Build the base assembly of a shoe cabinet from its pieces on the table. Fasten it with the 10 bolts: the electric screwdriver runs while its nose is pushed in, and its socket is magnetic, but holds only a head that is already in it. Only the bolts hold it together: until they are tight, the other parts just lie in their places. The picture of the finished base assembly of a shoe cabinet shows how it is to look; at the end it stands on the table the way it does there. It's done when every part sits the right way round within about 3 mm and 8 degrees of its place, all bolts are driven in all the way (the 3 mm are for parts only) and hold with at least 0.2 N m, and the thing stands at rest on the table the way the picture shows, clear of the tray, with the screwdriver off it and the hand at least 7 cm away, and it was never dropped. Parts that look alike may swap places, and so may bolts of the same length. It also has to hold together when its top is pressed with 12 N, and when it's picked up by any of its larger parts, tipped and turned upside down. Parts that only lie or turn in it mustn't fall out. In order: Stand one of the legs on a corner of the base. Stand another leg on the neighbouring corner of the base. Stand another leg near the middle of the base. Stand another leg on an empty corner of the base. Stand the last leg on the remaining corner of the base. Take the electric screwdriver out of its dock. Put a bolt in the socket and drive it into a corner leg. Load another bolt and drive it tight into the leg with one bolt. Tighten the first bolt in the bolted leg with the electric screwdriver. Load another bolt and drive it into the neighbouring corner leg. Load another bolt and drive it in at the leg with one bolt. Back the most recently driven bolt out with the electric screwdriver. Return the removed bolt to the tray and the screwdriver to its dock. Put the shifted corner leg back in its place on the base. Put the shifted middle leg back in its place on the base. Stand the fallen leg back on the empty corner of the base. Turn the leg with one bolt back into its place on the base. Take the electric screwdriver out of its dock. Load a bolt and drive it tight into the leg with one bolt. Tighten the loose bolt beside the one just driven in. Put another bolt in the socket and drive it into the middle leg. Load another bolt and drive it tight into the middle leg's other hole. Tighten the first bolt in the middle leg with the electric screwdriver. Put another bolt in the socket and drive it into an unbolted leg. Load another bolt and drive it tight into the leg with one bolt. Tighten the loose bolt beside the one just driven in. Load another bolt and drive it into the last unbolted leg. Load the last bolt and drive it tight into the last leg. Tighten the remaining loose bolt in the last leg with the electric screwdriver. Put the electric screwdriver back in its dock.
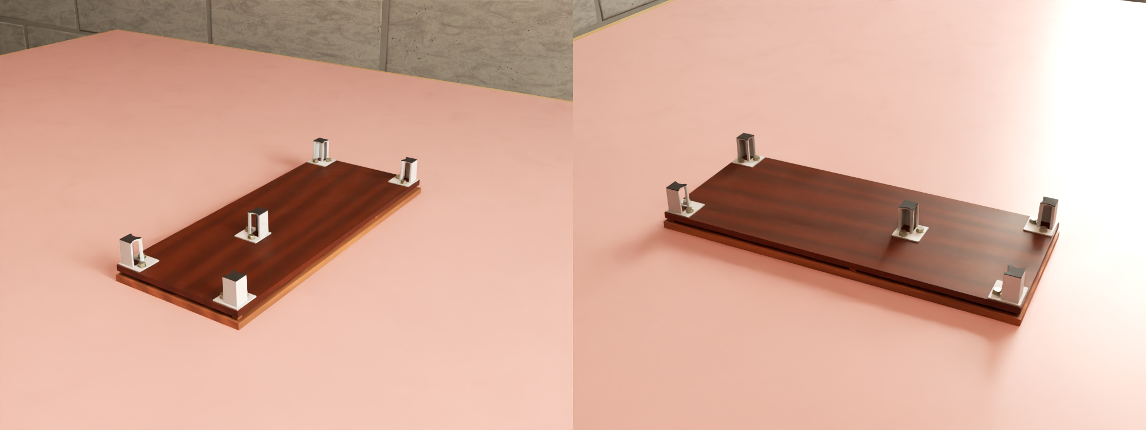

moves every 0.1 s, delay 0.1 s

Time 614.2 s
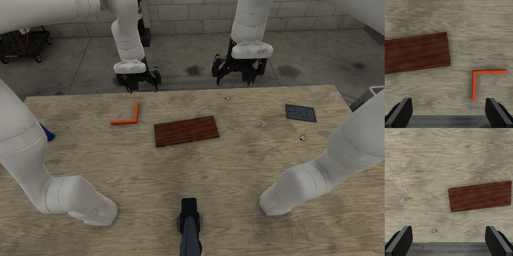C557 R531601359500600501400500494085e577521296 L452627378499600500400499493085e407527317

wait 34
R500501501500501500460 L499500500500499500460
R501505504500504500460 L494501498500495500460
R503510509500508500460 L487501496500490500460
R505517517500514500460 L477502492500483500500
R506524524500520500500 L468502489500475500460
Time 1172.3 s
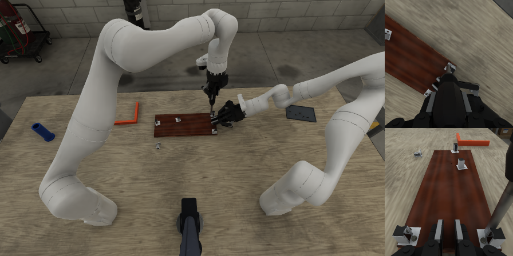C557 R525689387413549493491499600013e644595366 L522653398504600504577495564028e463557344

L499501501
hold
hold
hold
hold
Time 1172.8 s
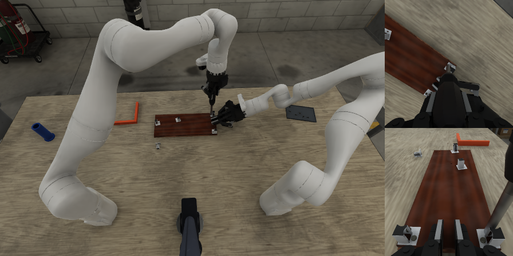C557 R525689387413549493491499600013e644595366 L522653398504600504577494564028e463557344

hold
hold
hold
hold
hold
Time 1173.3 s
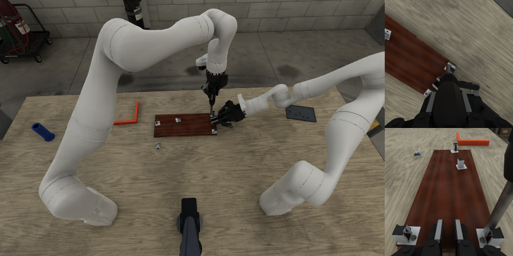C557 R525689387413549493491499600013e644595366 L522653398504600503577495564028e463558345

hold
hold
hold
hold
hold
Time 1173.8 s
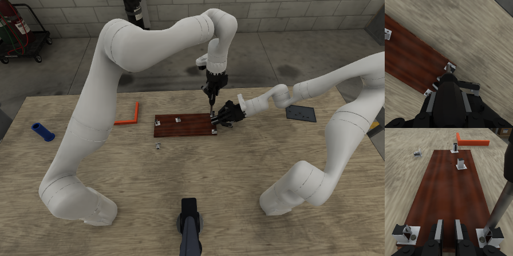C557 R525689387413549493491499600013e644595366 L522653398504600504577494564028e462557344

hold
hold
hold
hold
hold
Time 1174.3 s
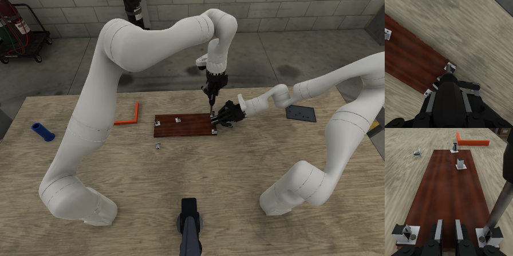C557 R525689387413549493491499600013e644595366 L522653398504600503577495564028e462557344

hold
hold
hold
hold
hold
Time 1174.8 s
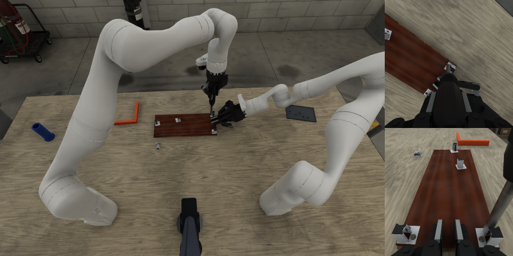C557 R525689387413549493491499600013e644595366 L522654398504600503577495564028e463558345

hold
hold
hold
hold
hold
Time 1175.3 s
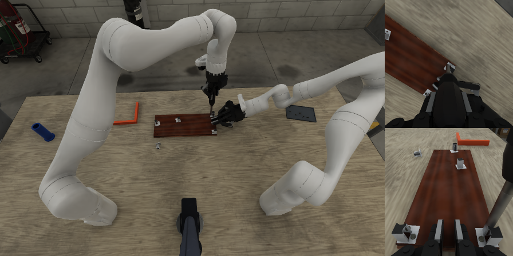C557 R525689387413549493491499600013e644595366 L522653398505600503577494564028e462557344

hold
hold
hold
hold
hold
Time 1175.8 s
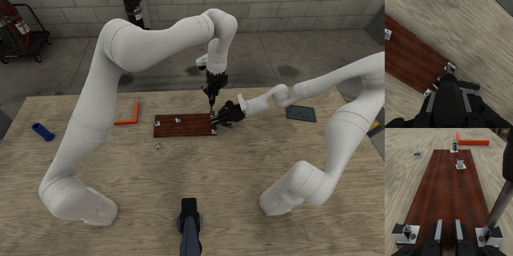C557 R525689387413549493491499600013e644595366 L522653398504600503577495564028e462558344

hold
hold
hold
hold
L501500501504500498500
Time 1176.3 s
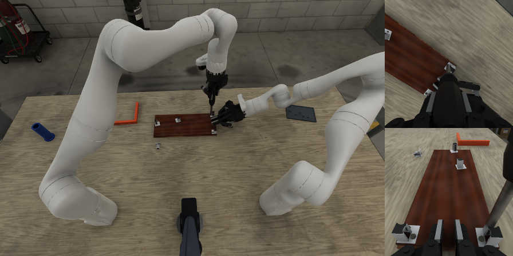C557 R525689387413549493491499600013e644595366 L522654398504600503577495564028e463558345

R500503500
R500505500
R499507500
R499509500 L501499501505499498500
L498498500505499496500
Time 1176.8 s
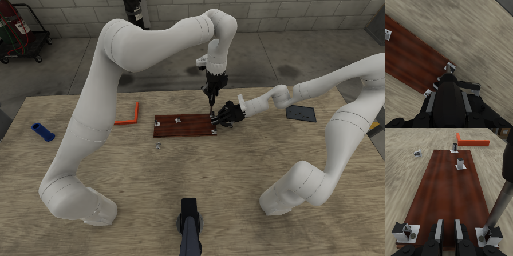C557 R525690387413548493491499600013e644596366 L522654398504600503577495564028e463558345

L496497498506500495500
R499509499 L495497496508500494500
L495497495508500494500
L493499495507499494500
L492499495507499495500
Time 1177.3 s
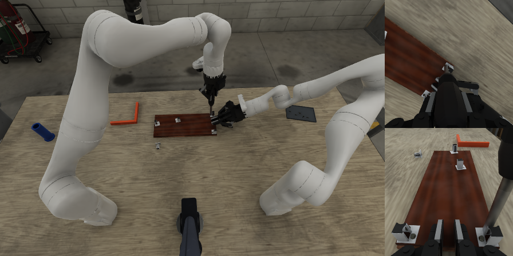C557 R525689387412548493491498600013e645597366 L521653397510599510576486563030e458551341

L492500494506499496500
L491501494506500495500
L493499496
hold
hold
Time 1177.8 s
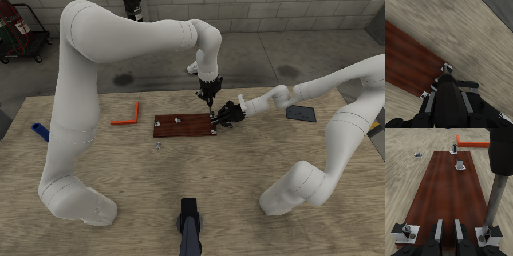C557 R525689387412547493491498600013e645597366 L518654395516598515575479562030e452545336

hold
hold
hold
hold
L498500499
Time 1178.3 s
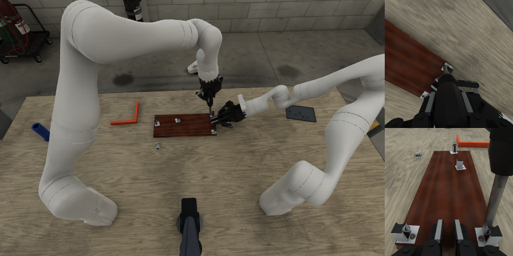C557 R525689387412547493491498600013e645597366 L518654395515598515575479562029e453545336

L498500499
L498500499
hold
L498499498
L497499497503499498500
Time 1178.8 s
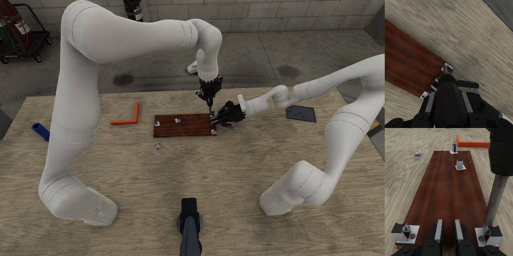C557 R525689387412547493491498600013e645597366 L518654395515598515575479562029e453545336

L495500496504499497500
L493500494505500496500
L492501494506500495500
L490502493506499495500
L489503493505499495500
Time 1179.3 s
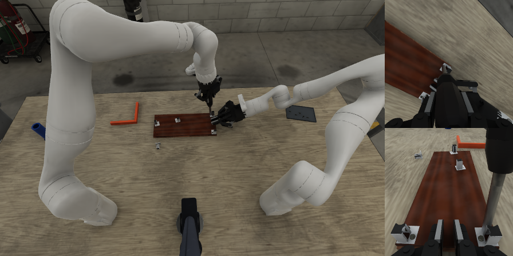C557 R525689387412547493491498600013e645597365 L518653394520596520574472561031e450542333

L488505493504499495500
L487506492505499495500
L489506492504499497500
hold
hold
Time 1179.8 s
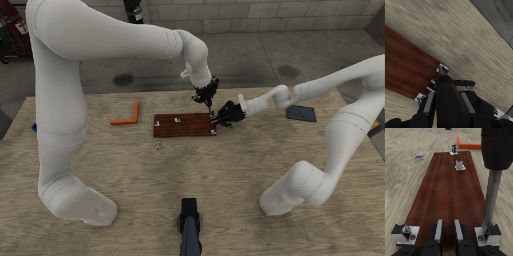C557 R525688387412547493491497600013e646597365 L516653393526593525572464559032e445538329

hold
L502495500
L501499501
L500500500
hold
